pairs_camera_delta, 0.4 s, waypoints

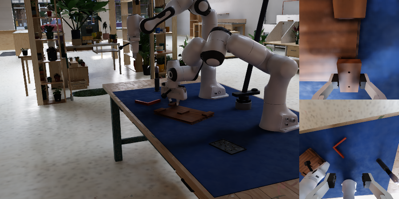R -106 -302 2206, 3 97 26, -15 -25 96, 50. L 161 22 2084, 4 97 25, -69 -16 70, 36. Camera 610, -3 -96 -26

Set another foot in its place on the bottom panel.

R: position x=+0 y=+0 z=+0 rotation rx=+0.0 ry=-0.2 rz=+0.0 | L: position x=+1 y=+10 z=+3 rotation rx=+0.1 ry=-0.1 rz=+0.2 grip=-6
